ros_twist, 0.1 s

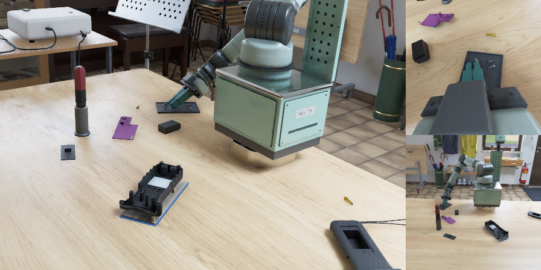R 24 -418 785, 80 -14 -59, -18 -98 0, 6. Camera 1019 914 1405, -59 -70 -40, -78 63 6

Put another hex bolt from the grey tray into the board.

twist: {linear: {x: 0.012, y: 0.011, z: 0.045}, angular: {x: 0.04, y: 0.02, z: 0.00}}
gripper: {position: 0.000}
